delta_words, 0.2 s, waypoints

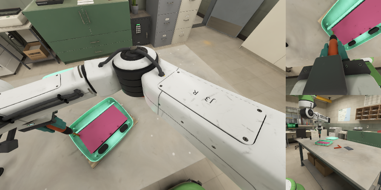R -351 405 114, 0 100 -1, 94 0 34, 30. Base. Head -20 56. Camera 1362, 0 83 56, 100 0 0

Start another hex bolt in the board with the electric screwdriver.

R up 5 away 1 tipaway 0 close 30
